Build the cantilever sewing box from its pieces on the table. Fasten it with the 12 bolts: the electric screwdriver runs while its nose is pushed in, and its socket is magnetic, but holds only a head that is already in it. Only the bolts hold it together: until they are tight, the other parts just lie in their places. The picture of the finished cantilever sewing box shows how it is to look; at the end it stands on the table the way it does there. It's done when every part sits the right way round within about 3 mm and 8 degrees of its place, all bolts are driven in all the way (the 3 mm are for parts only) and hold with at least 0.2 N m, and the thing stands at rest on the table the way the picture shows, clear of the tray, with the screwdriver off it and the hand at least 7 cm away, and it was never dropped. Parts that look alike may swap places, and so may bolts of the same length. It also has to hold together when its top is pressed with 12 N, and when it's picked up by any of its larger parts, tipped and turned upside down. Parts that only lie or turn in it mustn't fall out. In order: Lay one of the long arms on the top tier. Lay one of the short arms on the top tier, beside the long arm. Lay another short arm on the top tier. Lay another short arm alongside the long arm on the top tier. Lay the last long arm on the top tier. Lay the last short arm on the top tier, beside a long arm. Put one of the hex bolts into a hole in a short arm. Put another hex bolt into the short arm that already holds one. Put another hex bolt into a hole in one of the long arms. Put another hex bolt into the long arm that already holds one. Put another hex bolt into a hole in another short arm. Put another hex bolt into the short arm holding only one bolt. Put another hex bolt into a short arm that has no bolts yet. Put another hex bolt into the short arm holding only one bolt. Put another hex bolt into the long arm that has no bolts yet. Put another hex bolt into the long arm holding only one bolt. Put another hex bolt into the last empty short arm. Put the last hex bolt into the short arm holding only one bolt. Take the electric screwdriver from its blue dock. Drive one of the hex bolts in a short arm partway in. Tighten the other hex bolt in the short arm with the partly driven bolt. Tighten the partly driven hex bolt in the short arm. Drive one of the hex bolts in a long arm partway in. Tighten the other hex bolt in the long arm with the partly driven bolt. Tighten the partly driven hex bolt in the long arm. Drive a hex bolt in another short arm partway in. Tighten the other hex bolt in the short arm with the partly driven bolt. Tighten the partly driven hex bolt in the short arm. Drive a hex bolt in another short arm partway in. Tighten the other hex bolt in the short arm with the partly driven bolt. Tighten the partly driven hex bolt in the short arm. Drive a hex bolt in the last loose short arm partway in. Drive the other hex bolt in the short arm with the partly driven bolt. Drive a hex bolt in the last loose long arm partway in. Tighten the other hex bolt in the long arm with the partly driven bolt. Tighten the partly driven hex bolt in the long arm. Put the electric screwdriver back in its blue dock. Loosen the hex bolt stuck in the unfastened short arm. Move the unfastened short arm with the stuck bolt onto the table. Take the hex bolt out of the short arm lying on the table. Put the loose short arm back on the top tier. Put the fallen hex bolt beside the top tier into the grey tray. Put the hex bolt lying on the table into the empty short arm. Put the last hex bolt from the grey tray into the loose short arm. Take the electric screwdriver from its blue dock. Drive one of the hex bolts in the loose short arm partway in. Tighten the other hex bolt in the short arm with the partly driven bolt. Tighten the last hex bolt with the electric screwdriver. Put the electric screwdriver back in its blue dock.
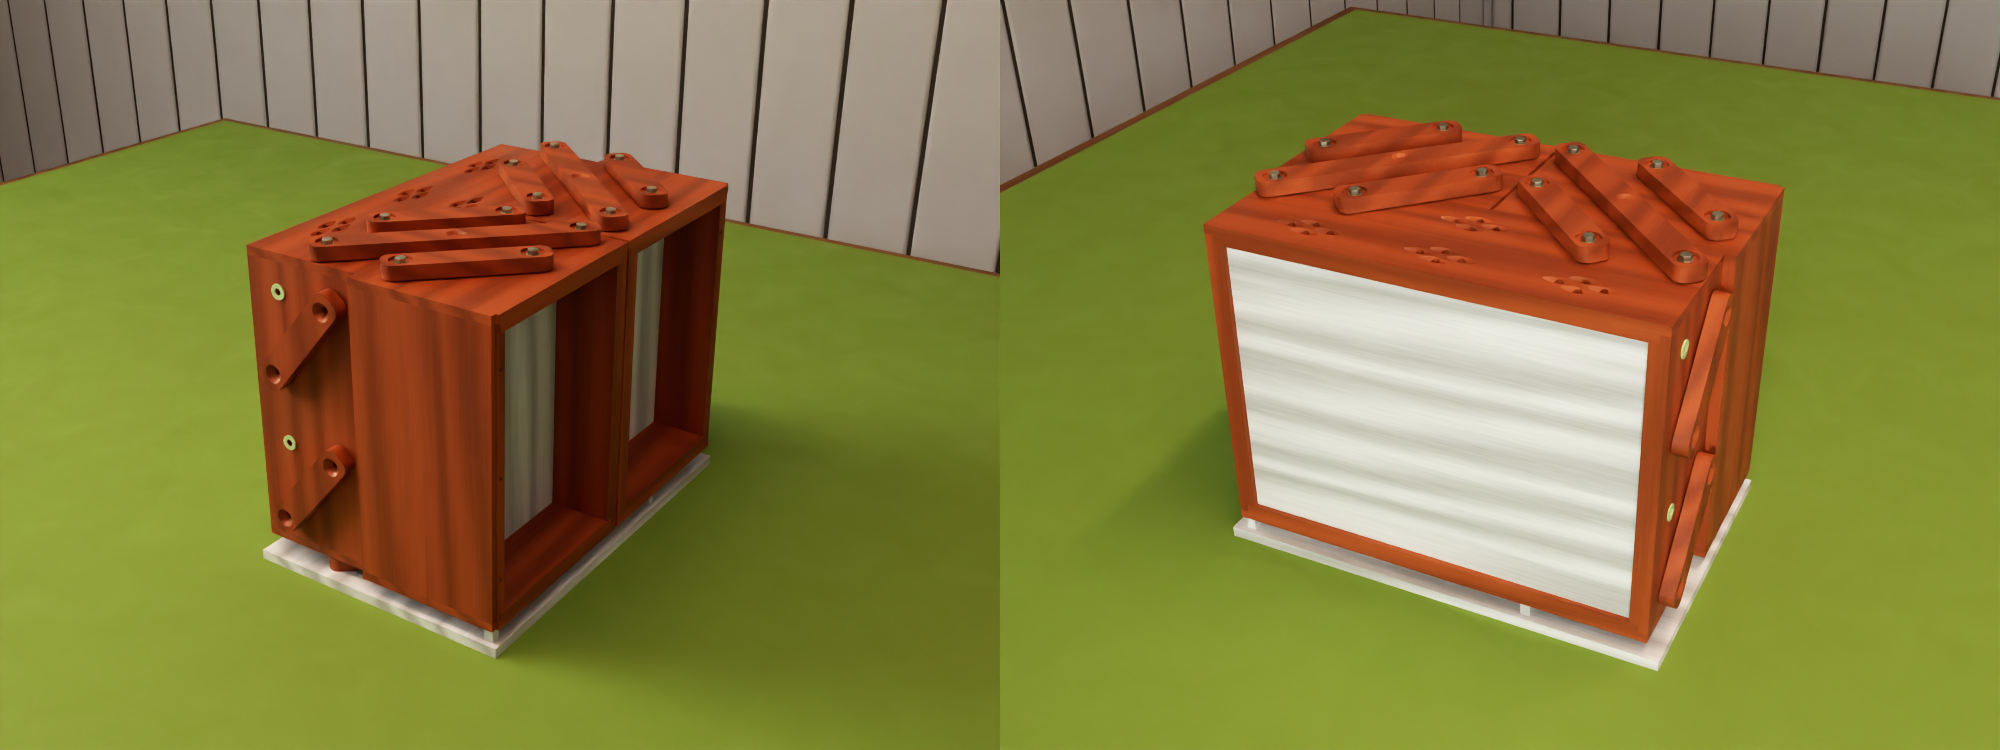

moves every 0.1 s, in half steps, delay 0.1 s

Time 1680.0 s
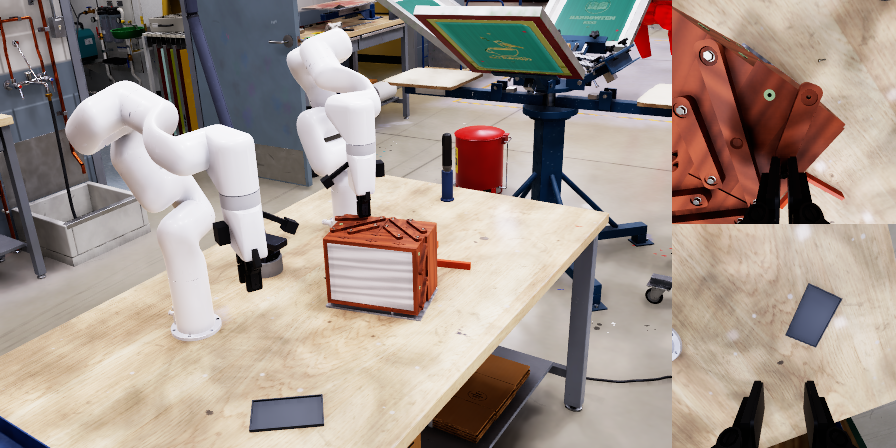C523 R446658557500600499544499410034e369591631 L505673677499600499475501597006e473590776

L500498500500492500500
hold
hold
hold
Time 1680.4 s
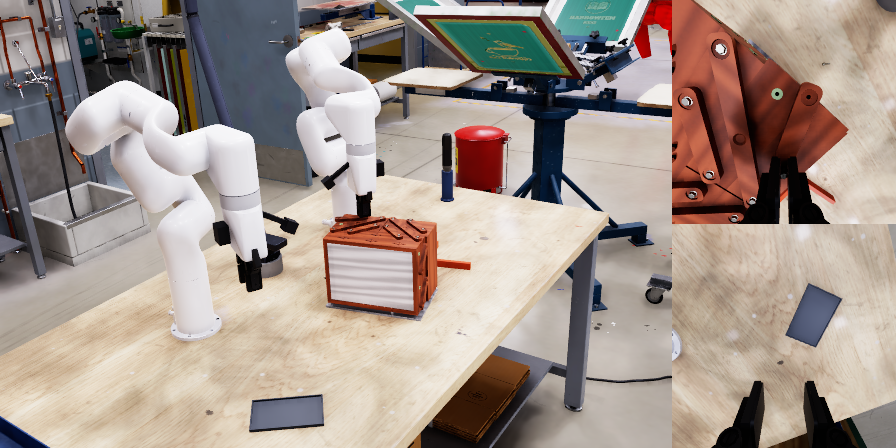C523 R446658557500600499544499410034e369591631 L505673677499600498469501595006e472590776

hold
hold
hold
hold
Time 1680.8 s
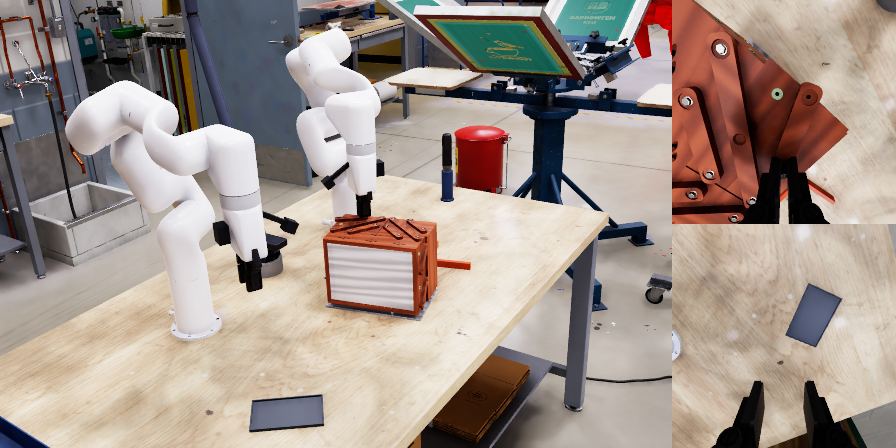C523 R446658557500600499544499410034e369591631 L505673677499600498469501595006e472590776

hold
hold
hold
hold
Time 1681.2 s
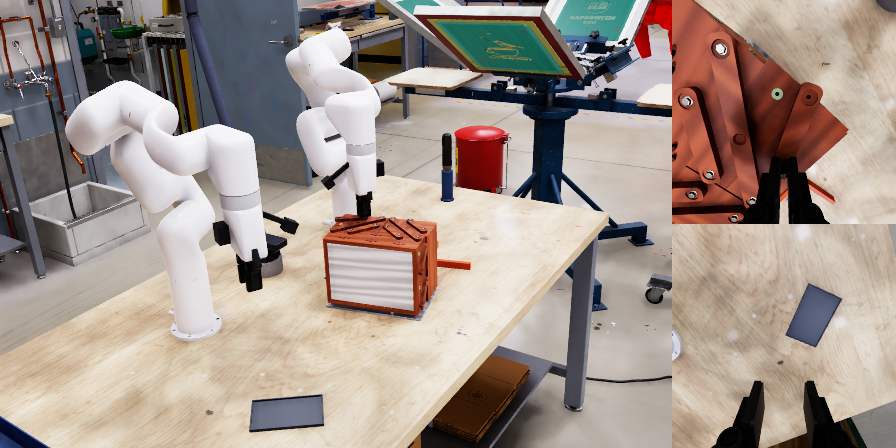C523 R446658557500600499544499410034e369591631 L505673677499600498469501595006e472590776

hold
hold
hold
hold
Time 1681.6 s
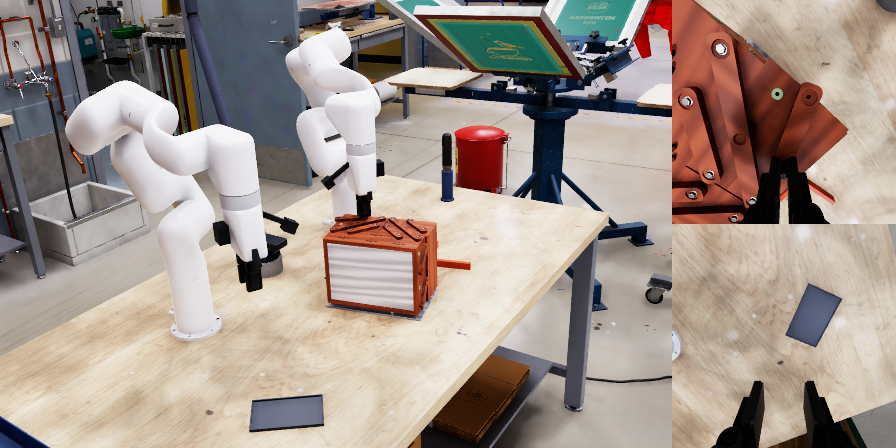C523 R446658557500600499544499410034e369591631 L505673677499600498469501595006e472590776

hold
hold
hold
hold
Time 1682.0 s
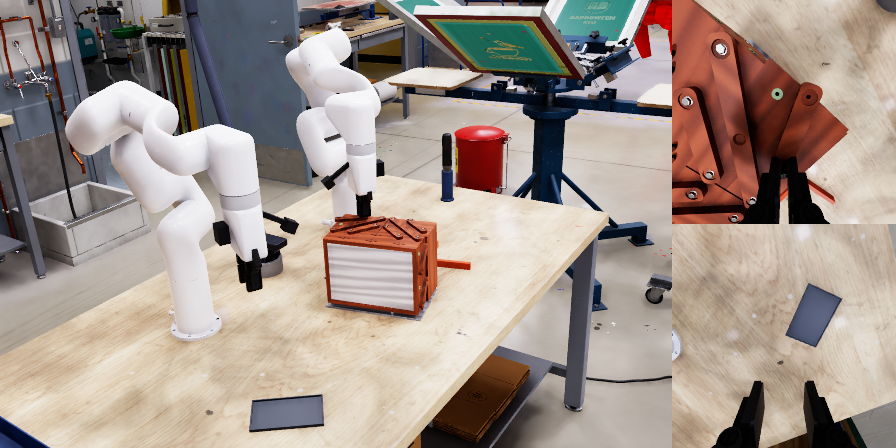C523 R446658557500600499544499410034e369591631 L505673677499600498469501595006e472590776

hold
hold
hold
hold
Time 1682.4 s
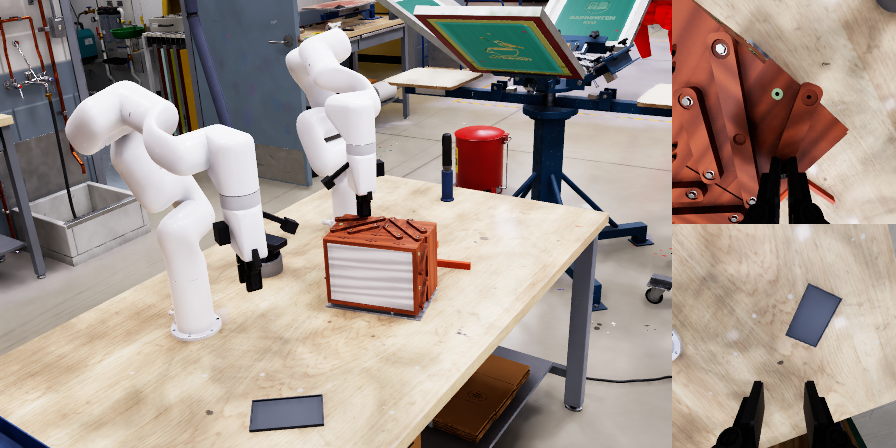C523 R446658557500600499544499410034e369591631 L505673677499600498469501595006e472590776

hold
hold
hold
hold
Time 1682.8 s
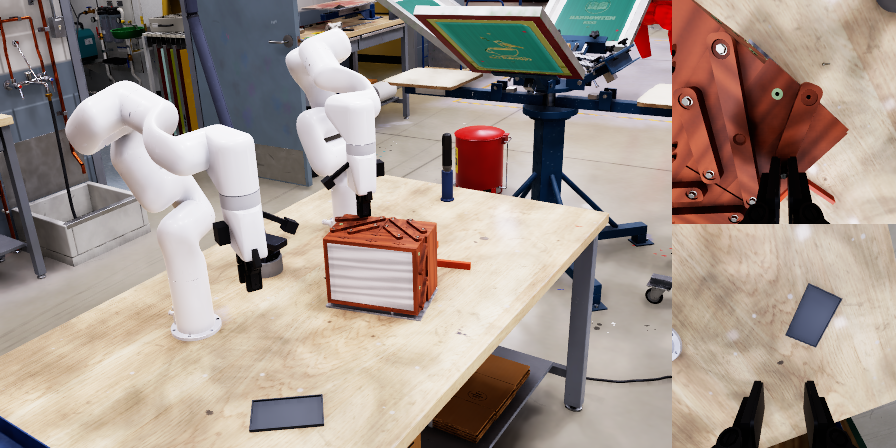C523 R446658557500600499544499410034e369591631 L505673677499600498469501595006e472590776

hold
hold
hold
hold
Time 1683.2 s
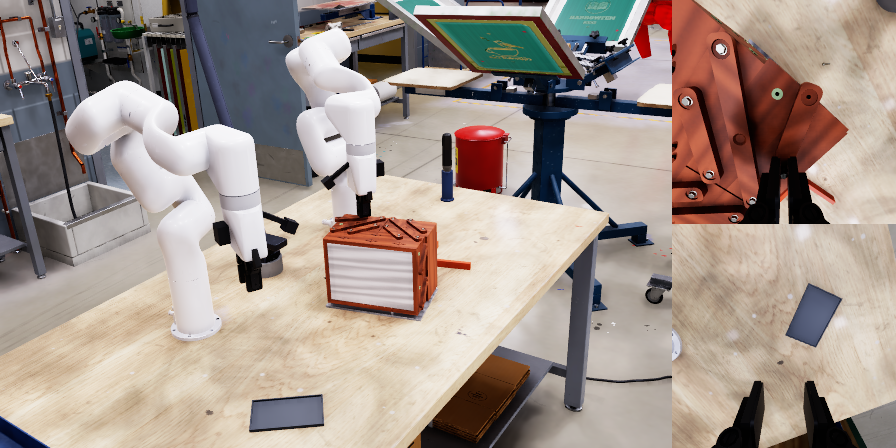C523 R446658557500600499544499410034e369591631 L505673677499600498469501595006e472590776

L500498500500492500500
L500498500500482500500
L500498500500472500500
L500498500500468500500
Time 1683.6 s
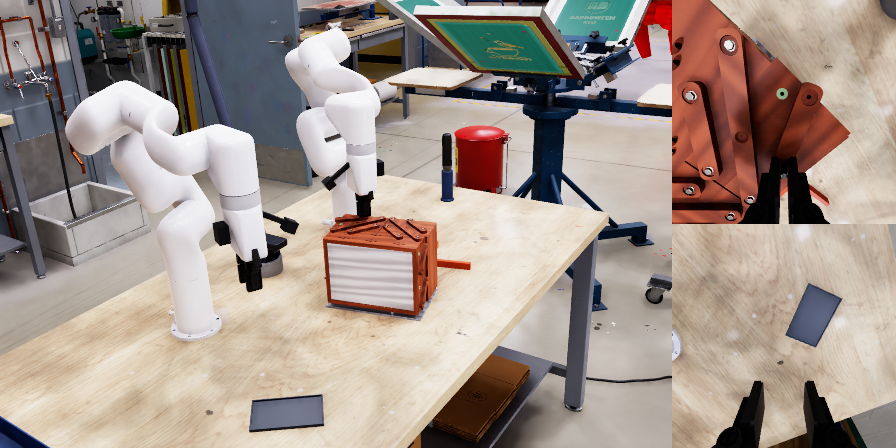C523 R446658557500600499544499410034e369591631 L505673677499600498461501592006e471590776

L500498500500466500500
L500498500500466500500
L500498500500474500500
hold
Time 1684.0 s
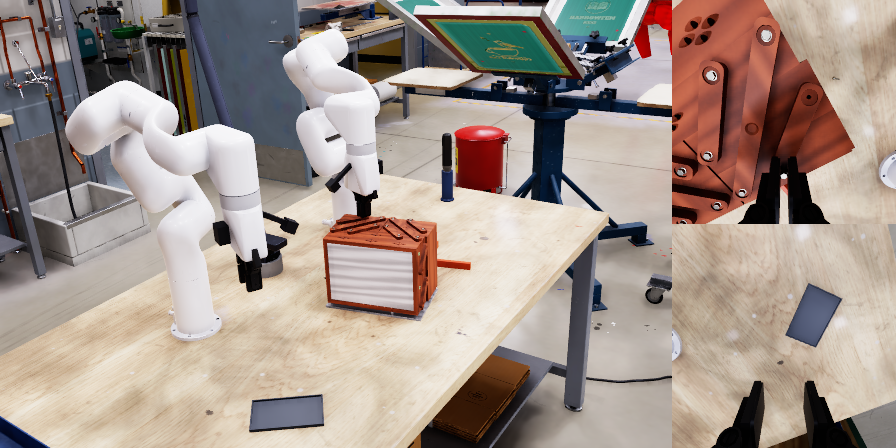C523 R446658557500600499544499410034e369591631 L504673677500600498440501580006e470591776

L500498500500496500500
hold
hold
hold
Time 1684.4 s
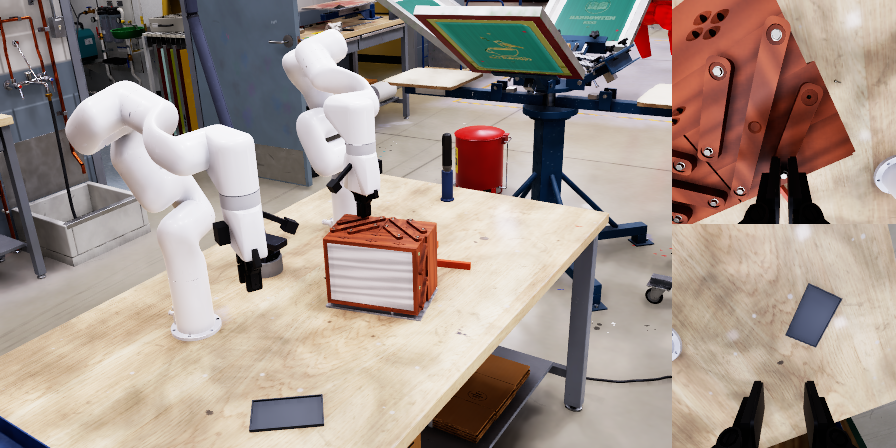C523 R446658557500600499544499410034e369591631 L504673677500600498438501578006e469591776

hold
hold
hold
hold
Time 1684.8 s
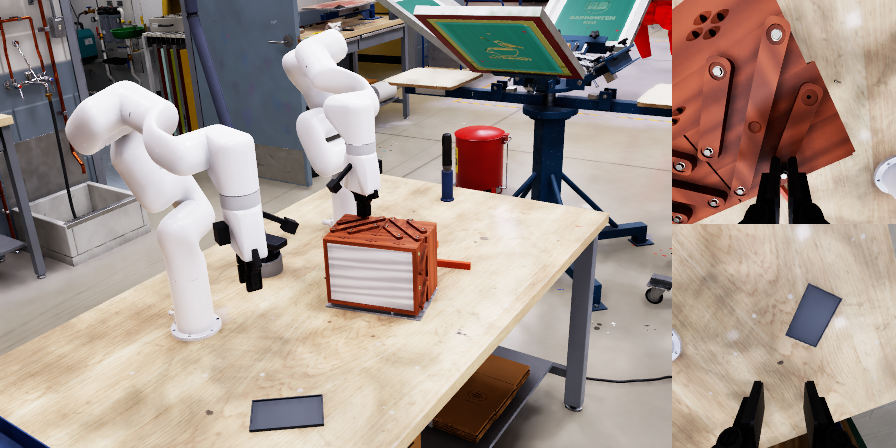C523 R446658557500600499544499410034e369591631 L504673677500600498438501578006e469591776

hold
hold
hold
hold
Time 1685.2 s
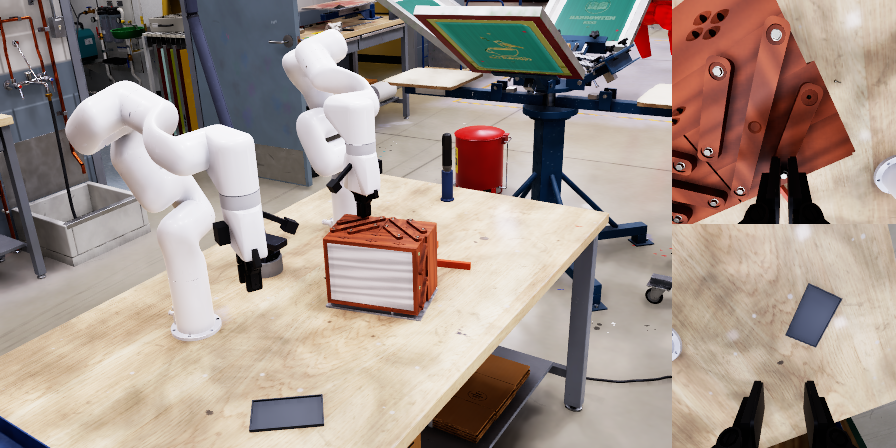C523 R446658557500600499544499410034e369591631 L504673677500600498438501578006e469591776

hold
hold
hold
hold
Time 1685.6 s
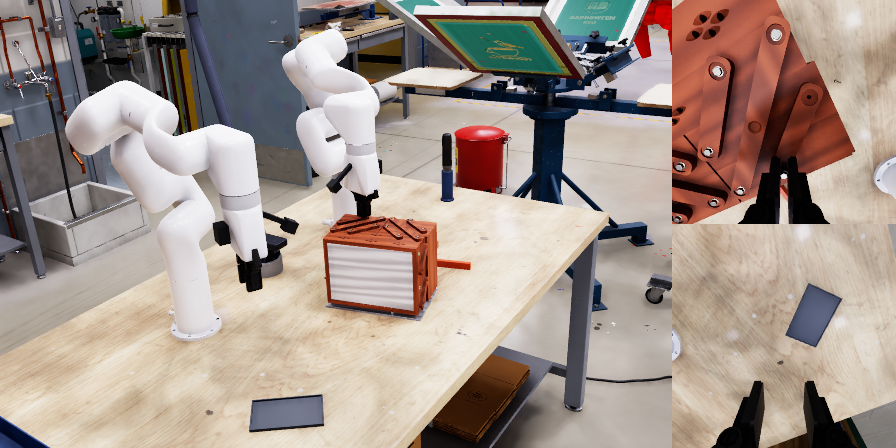C523 R446658557500600499544499410034e369591631 L504673677500600498438501578006e469591776

hold
hold
hold
hold
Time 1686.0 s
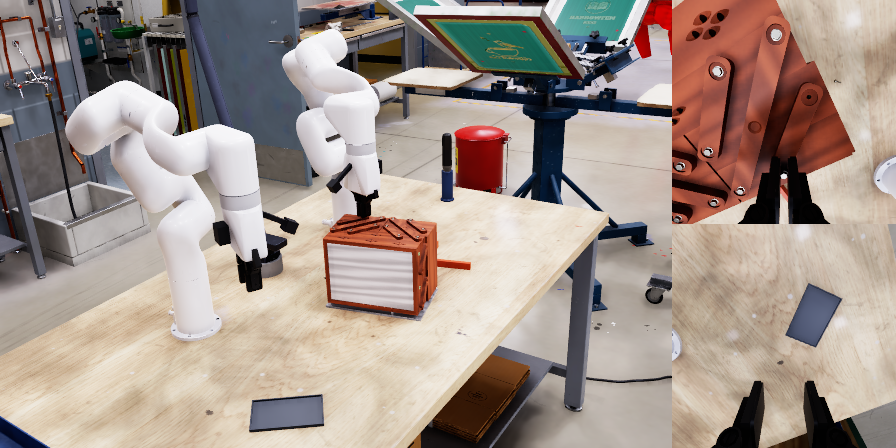C523 R446658557500600499544499410034e369591631 L504673677500600498438501578006e469591776

hold
hold
hold
hold
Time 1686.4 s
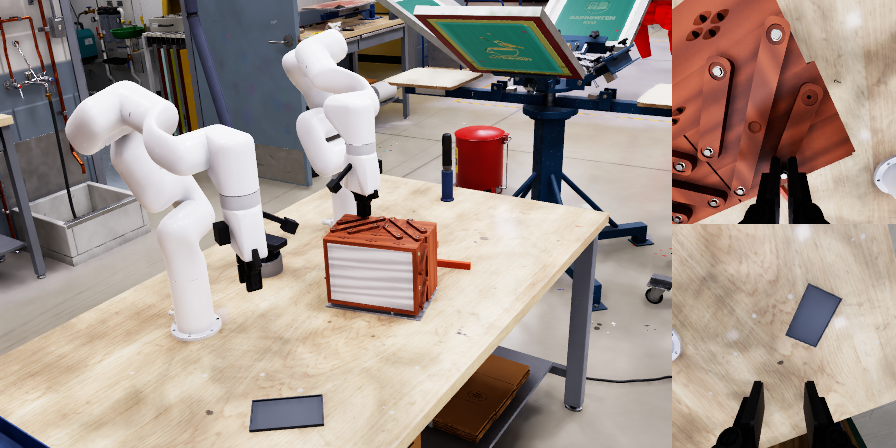C523 R446658557500600499544499410034e369591631 L504673677500600498438501578006e469591776

hold
hold
hold
hold
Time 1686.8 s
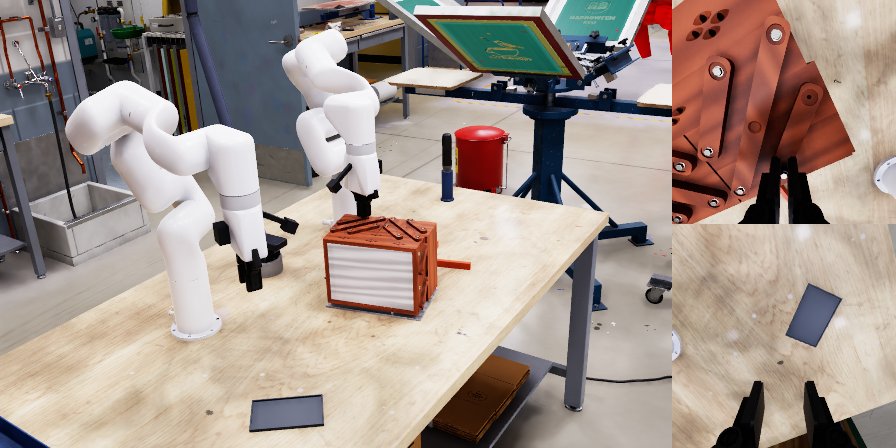C523 R446658557500600499544499410034e369591631 L504673677500600498438501578006e469591776

hold
hold
hold
hold
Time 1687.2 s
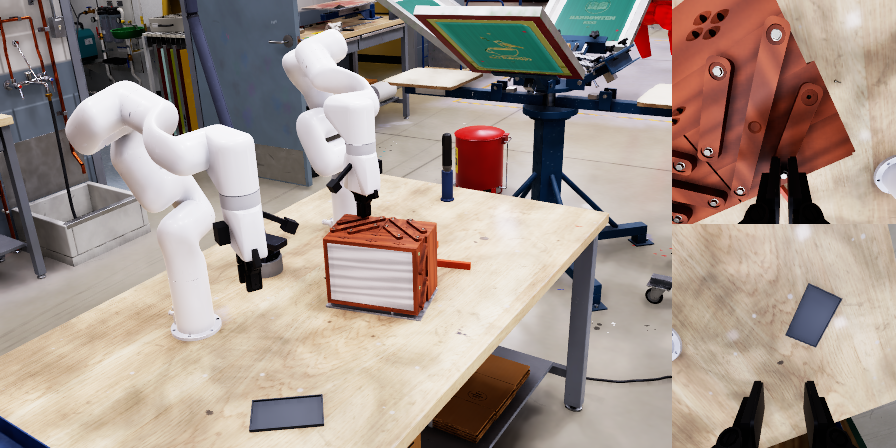C523 R446658557500600499544499410034e369591631 L504673677500600498438501578006e469591776

L500498500500490500500
L500498500500478500500
L500498500500468500500
L500498500502466500500
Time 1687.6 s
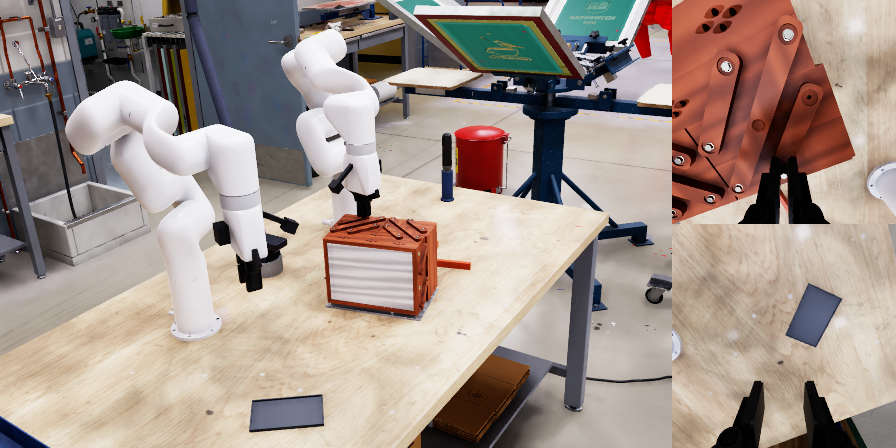C523 R446658557500600499544499410034e369591631 L504673677500600498430501572006e468591775

L498498500502466500500
L498498500500468500500
L498498500500480500500
L500498500500492500500
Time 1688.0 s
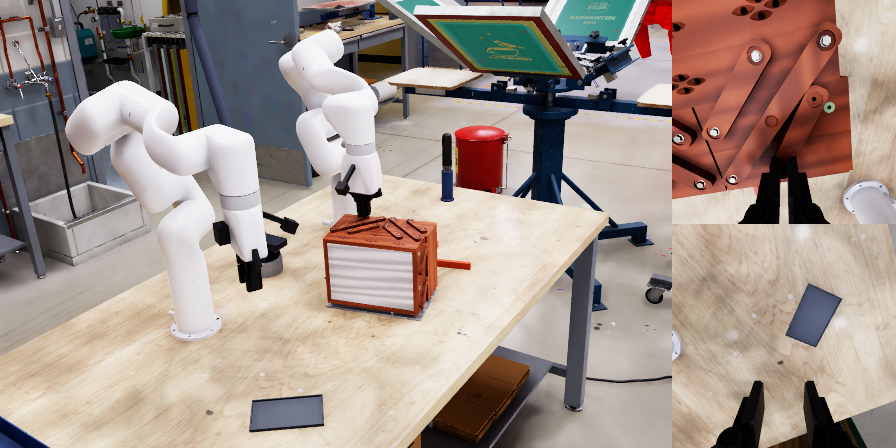C523 R446658557500600499544499410034e369591631 L504673677501600499416501554006e467592775

hold
hold
hold
hold
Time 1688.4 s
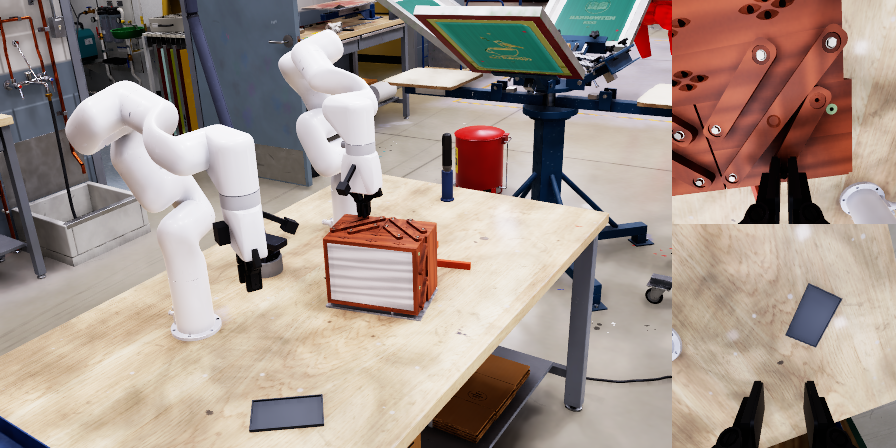C523 R446658557500600499544499410034e369591631 L504673677501600499415501553006e466592775

hold
hold
hold
hold
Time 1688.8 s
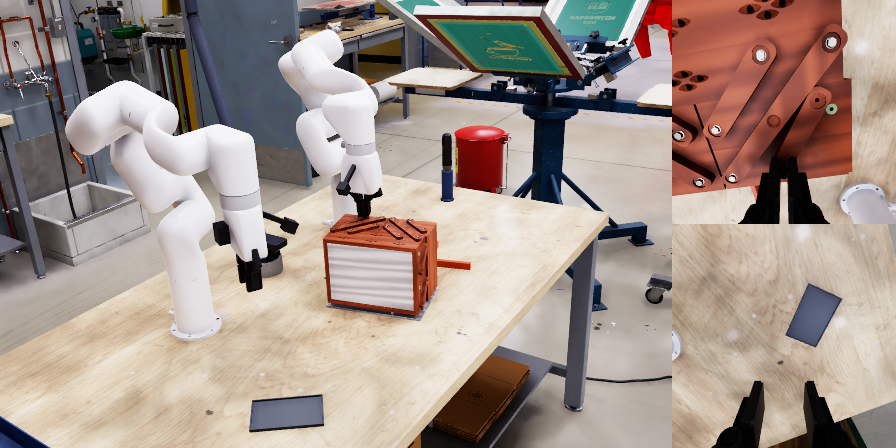C523 R446658557500600499544499410034e369591631 L504673677500600499415501553006e466592775

hold
hold
hold
hold
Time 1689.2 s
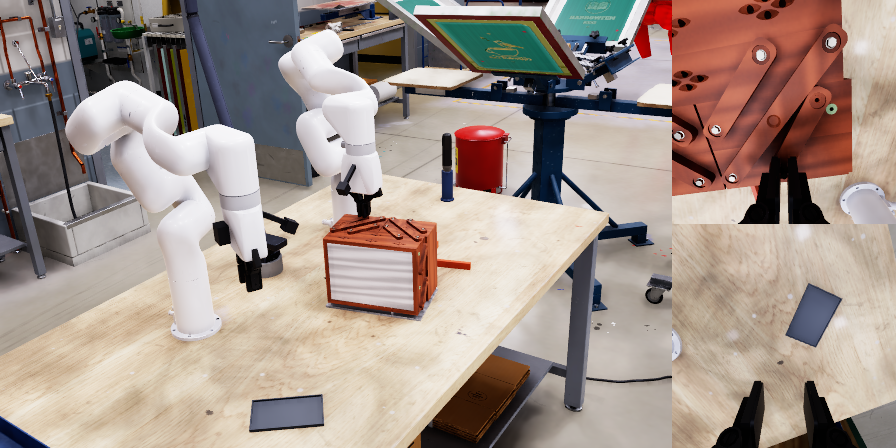C523 R446658557500600499544499410034e369591631 L504673677500600499415501553006e466592775

hold
hold
hold
hold
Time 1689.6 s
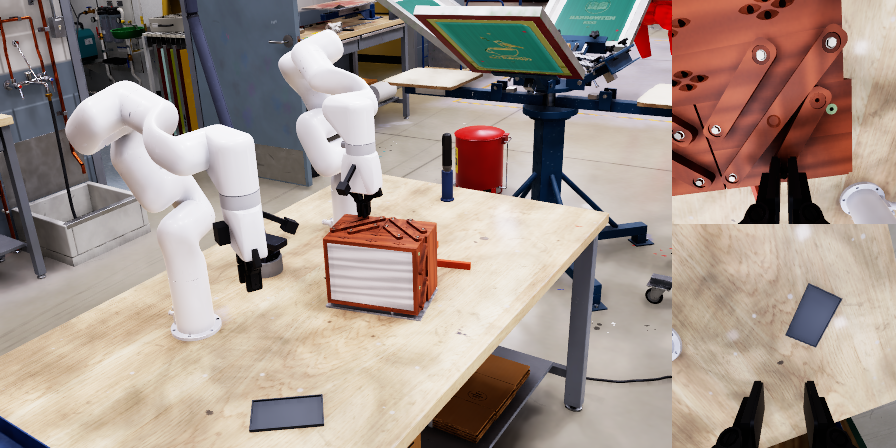C523 R446658557500600499544499410034e369591631 L504673677500600499415501553006e466592775

hold
hold
hold
hold
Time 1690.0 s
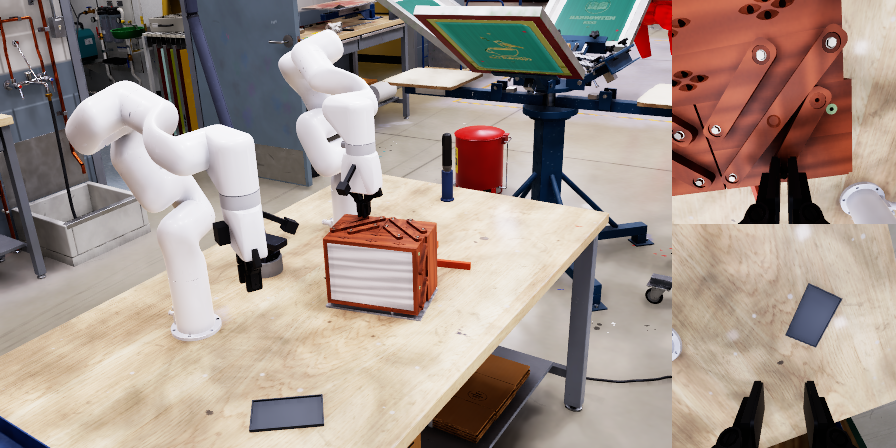C523 R446658557500600499544499410034e369591631 L504673677500600499415501553006e466592775

hold
hold
hold
hold
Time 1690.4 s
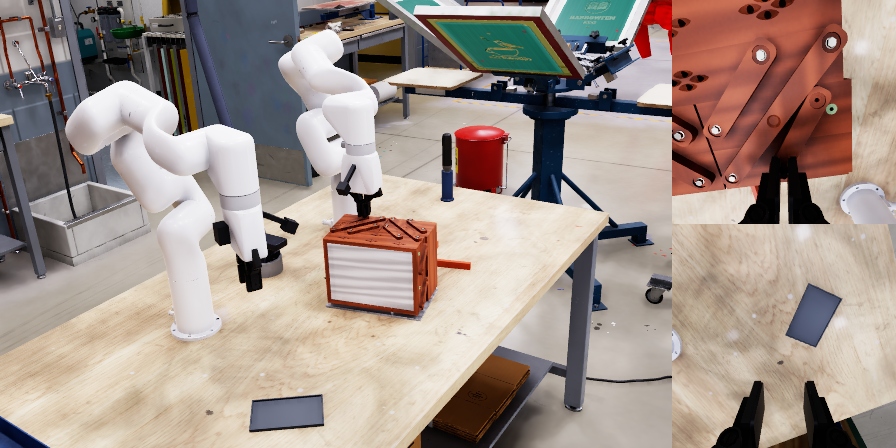C523 R446658557500600499544499410034e369591631 L504673677500600499415501553006e466592775

hold
hold
hold
hold
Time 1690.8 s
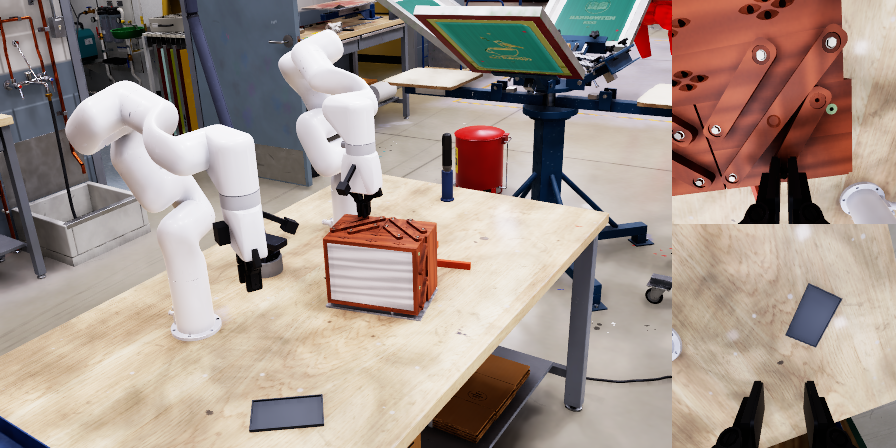C523 R446658557500600499544499410034e369591631 L504673677500600499415501553006e466592775

hold
hold
hold
hold
